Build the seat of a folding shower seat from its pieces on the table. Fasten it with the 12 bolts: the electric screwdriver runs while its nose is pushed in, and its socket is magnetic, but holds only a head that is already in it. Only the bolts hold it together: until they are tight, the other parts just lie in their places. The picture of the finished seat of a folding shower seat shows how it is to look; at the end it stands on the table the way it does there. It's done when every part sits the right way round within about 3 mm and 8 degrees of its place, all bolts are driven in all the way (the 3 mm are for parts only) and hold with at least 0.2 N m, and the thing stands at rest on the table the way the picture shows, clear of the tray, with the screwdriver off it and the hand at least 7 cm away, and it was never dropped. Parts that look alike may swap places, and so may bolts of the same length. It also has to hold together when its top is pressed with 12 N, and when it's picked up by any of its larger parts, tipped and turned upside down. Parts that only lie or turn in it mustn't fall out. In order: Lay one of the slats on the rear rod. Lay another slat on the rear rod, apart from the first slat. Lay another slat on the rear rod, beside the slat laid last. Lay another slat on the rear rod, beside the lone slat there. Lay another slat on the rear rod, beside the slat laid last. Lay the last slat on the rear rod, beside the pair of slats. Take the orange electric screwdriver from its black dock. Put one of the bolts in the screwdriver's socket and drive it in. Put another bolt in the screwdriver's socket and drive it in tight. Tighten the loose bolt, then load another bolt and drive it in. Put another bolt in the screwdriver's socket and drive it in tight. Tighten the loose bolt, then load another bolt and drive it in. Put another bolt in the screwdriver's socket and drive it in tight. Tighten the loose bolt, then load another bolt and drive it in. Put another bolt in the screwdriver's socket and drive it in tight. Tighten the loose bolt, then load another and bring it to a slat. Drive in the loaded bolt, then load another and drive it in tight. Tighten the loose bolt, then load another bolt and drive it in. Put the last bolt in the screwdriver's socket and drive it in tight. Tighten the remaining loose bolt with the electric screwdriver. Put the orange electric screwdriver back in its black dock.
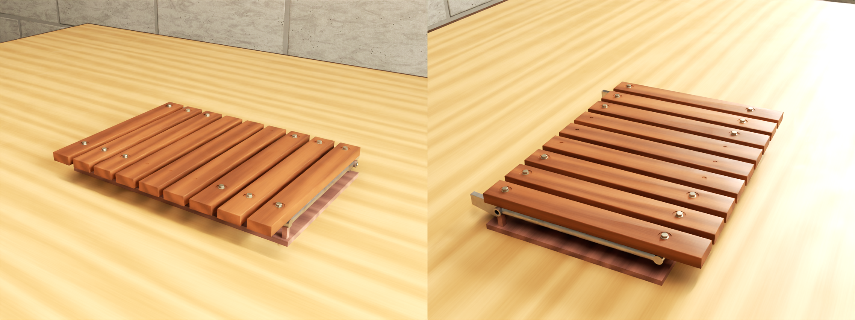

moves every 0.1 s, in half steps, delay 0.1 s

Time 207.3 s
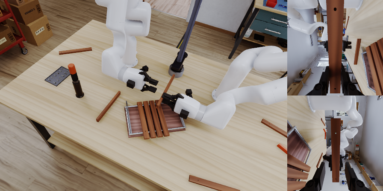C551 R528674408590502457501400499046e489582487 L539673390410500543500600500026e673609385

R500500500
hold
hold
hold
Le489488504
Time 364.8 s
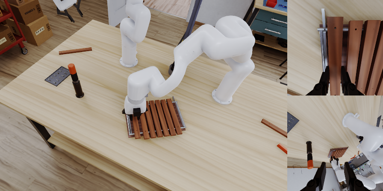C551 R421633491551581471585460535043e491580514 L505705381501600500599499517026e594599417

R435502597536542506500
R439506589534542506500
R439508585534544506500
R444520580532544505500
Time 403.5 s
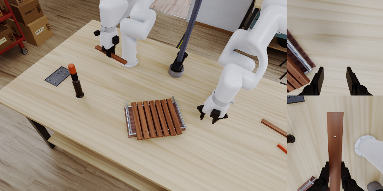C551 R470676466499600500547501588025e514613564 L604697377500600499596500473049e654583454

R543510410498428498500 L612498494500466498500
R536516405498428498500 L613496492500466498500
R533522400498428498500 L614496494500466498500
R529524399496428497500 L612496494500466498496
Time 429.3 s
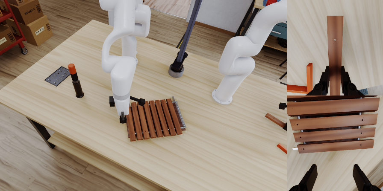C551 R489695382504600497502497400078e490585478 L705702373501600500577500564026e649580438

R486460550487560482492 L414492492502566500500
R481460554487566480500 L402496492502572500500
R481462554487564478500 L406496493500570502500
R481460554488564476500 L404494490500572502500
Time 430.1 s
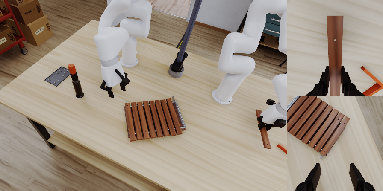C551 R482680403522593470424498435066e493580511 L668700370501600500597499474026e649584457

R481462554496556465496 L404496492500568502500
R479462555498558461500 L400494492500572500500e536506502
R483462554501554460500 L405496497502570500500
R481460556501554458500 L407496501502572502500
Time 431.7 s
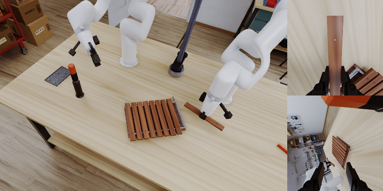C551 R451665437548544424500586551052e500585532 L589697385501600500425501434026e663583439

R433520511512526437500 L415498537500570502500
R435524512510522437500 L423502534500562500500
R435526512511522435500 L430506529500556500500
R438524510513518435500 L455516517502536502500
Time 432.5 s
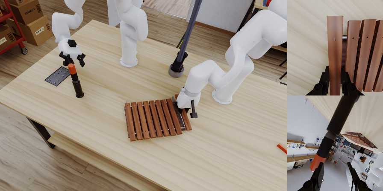C551 R425674442552515416575539554052e466587486 L569703393500600501401500483026e646580430

R442524509510508437500 L502510500
R462522498506506452500
R484524487503504470500
R504526474500502486500
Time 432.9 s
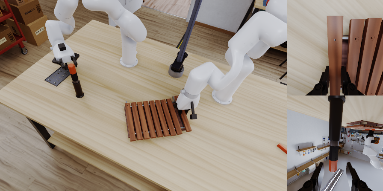C551 R415680442551501414586501551052e447602477 L570705393500600501401500483026e643580430

R512524474
R511516482
R503506494500500500500
hold
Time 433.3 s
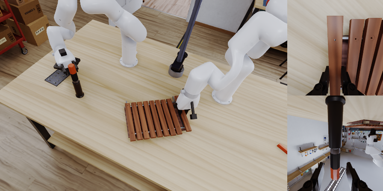C551 R416683438551500414586500551052e447604475 L570705393500600501401500483026e643580430

hold
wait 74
L500508500498500500500
L500518500
L500520500
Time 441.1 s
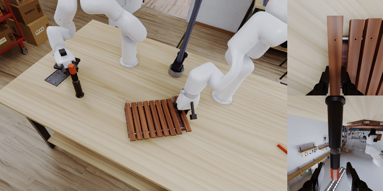C551 R416683438551500414586500551052e447604475 L570707393500600500401500483026e642580430

L498516500500500502500
L498514498
L502514498
L500508498
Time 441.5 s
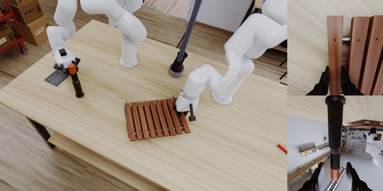C551 R416683438551500414586500551052e447604475 L569710392499600500401499483026e638580429

L500504500500500500514
L500502502500500500505
hold
hold
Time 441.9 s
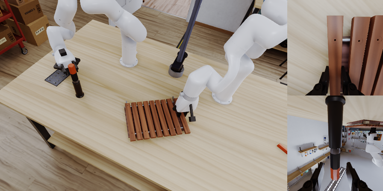C551 R416683438551500414586500551052e447604475 L569710392499600500401499483031e638580429

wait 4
L500498498
L500490500
L502480500
L502476500500494500500
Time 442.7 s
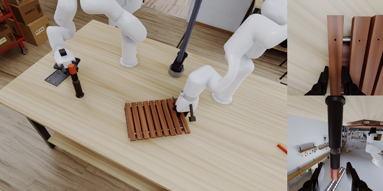C551 R416683438551500414586500551052e447604475 L569709392499600500401499483031e640580429

L504482501500484500505
L508492501500458500500
L514500502500430500511
L516504503502414500500
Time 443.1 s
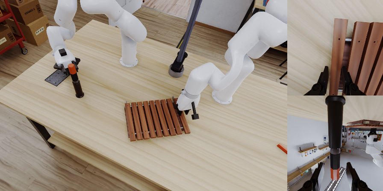C551 R416683438551500414586500551052e447604475 L571706393499600500408499462039e644580431

L516502503502410500509
L518502503500406500500
L516502501500408500514
L516502501500404500500
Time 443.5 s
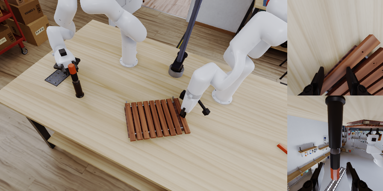C551 R416683438551500414586500551052e447604475 L574707393499600500443499418052e645580432

L518504501502408500515
L516510503500424500500
L510516500500446502510
L504520501500472500500
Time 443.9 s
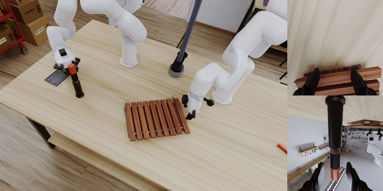C551 R416683438551500414586500551052e447604475 L577708393499600499509499400074e646580434

L498520500500490500500
L488512498
L484506497
L484500497
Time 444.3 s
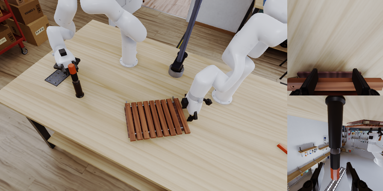C551 R416683438551500414586500551052e447604475 L577712393499600499517499402077e641580432

L490502498
L492500499
L494500499
L496500499
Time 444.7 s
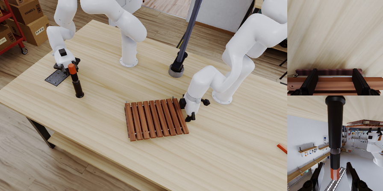C551 R416683438551500414586500551052e447604475 L574712393499600499517499401077e639580431

hold
hold
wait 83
R503500496
R508498487
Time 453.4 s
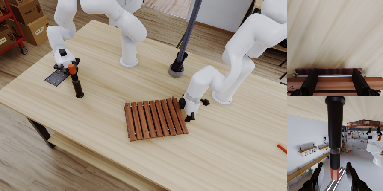C551 R416683438551500414586500551052e447604475 L574712393499600499517499401077e639580431

R514498476
R519500469
R522502467
R522500465
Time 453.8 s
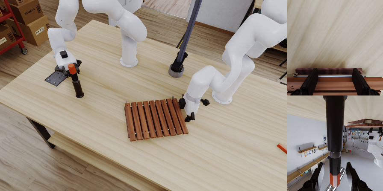C551 R420683433551500414586500551052e449602474 L574712393499600499517499401077e639580431

R520500467
R517500472
R511500480
R508500489
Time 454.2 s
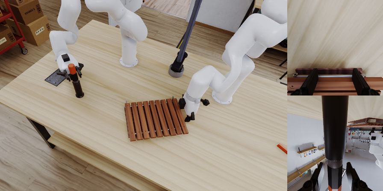C551 R424683427551500414586500551052e453600473 L574712393499600499517499401077e639580431

hold
hold
R498500500500500500460
R498500500500500500460
R500500500500500500460
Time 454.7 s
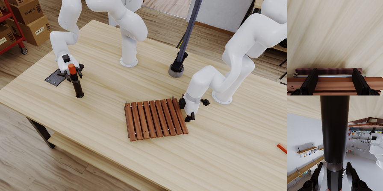C551 R424683426551500414586500551050e453600473 L574712393499600499517499401077e639580431

R500500500500500500460
R500500500500500500460
R500500500500500500467
hold
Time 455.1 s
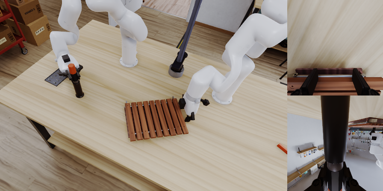C551 R424683426551500414586500551030e453600473 L574712393499600499517499401077e639580431

hold
hold
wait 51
R500496500 L502498500
R500476500 L506486501
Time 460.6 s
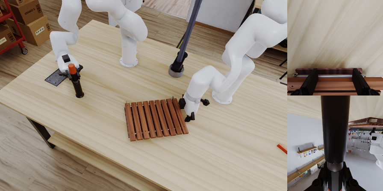C551 R424683426551500414586500551030e453600473 L574712393499600499517499401077e639580431

R502452500 L512470502
R500424500 L508448503
R500412500 L501434506500504500503e567506523
R498404498 L480426511500514500503
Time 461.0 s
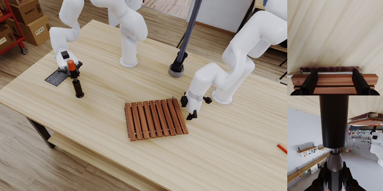C551 R424672426551500414586499551030e461592480 L576704393499600499517499401077e651580436

R498410498500498500500 L464430520500526498494
R504420501500496500500 L440430531500538498500
R518434503502492502500 L425430536500546498487
R548464504507482507500 L421428538502550498500
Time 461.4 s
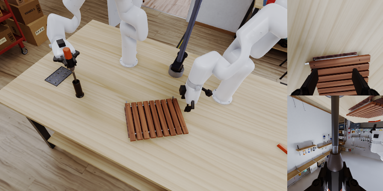C551 R425655426552500415585499552030e470585490 L567689398499600499496499400067e654581437

R577490502510472512500 L423428538502550498497
R597508502512464512500 L423428536500548498500
R607510503510458512500 L423432540500548498497
R613512504509454508500 L425432538500548500500
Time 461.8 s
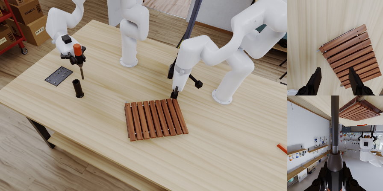C551 R441653427569511428572501569030e478581497 L551674406499600499461499408062e647580434

R614514509507454505500 L425430536500548500497
R614512509506454501500 L421428536500550500500
R610510508503454496500 L423434536502548498500
R608510508500454490500 L425434536502548498500
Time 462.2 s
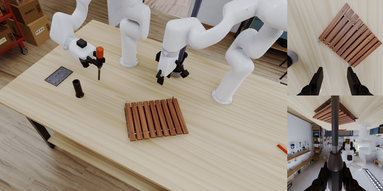C551 R462655428586516451550500587030e480581499 L536661412499600499434499425056e640580433

R606510507496456487500 L423430534500548500497
R604508509495458483500 L423430536500548500500
R596506510495462483500 L423430538500548500500
R574504506496472485500 L423430536500548500500
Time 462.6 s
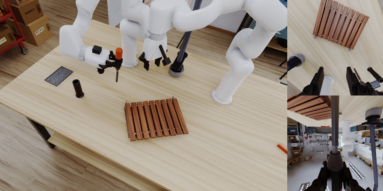C551 R487658430599506484516499599030e480582490 L518645421500600500410500457053e622582432

R546502502498482489500 L425430538500548500500
R522502502 L427432537500546500500
L436440530500540500500
R498500500 L452462521500532500500
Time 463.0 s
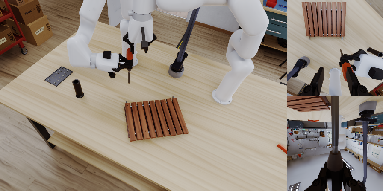C551 R496658431600499496504500600030e480583486 L504632427500600501401500486053e609587432

L467490515500522500500
L481514507500510500500
L491528505
L498522500
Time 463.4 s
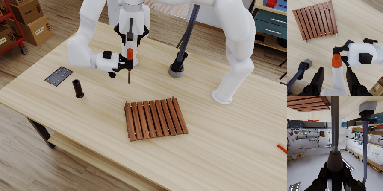C551 R496658431600500495505500600030e480583486 L497629431500600501400500503053e599593432

hold
hold
hold
L500502500
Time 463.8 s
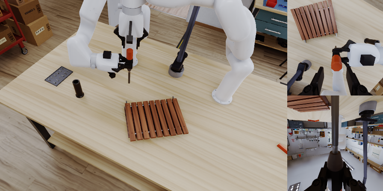C551 R496658431600500495505500600030e480583486 L497631431500600501400500503053e599593432

hold
hold
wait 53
L498508500
L496524501
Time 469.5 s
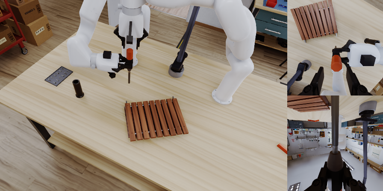C551 R496658431600500495505500600030e480583486 L496631431500600501400500503053e599592432

L495540503
L498550502
L500552500
L500556500e511492508
